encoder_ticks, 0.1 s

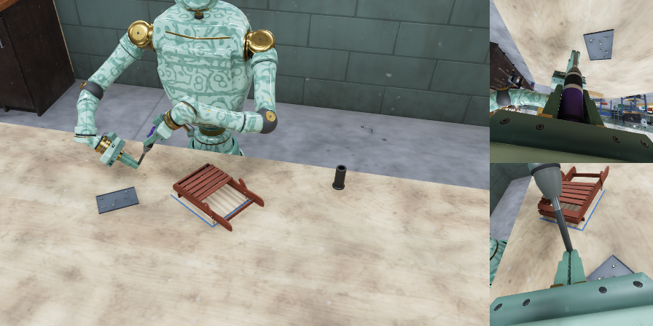R joints 42 42 -41 87 128 -87 131, 480 -159 106, -7 80 -60, 100 8 0, 2. L joints 64 17 -58 100 96 -79 4, 474 -89 235, 6 -74 -66, 100 8 0, 32. Torso joints 313. Base. Camera 1659 533 1214, -74 -17 -65, -22 98 0
2529,2523,1580,3037,3501,1057,3535,2,2777,2236,1391,3182,3138,1152,2097,32,313,0,0,2048

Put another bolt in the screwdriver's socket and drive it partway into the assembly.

2528,2521,1581,3034,3506,1057,3531,16,2774,2236,1392,3185,3131,1156,2096,0,314,0,0,2048
